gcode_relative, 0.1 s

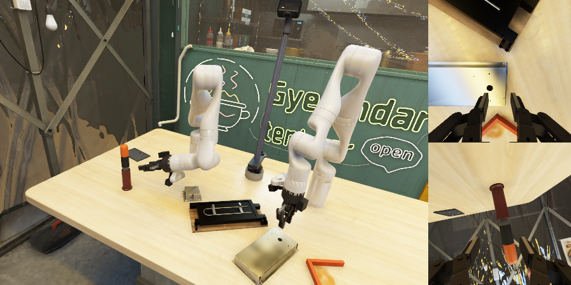R 424 -385 911, 6 -93 -36, 98 -1 20, 66. L 397 231 867, 0 0 -100, -92 39 0, 38. Camera 1173 251 1484, -83 -36 -42, -43 90 8

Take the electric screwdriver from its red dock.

T1 G91 G1 X5.5 Y-11.6 Z3.3 A-1.3 B3.2 C-0.1 S66.2
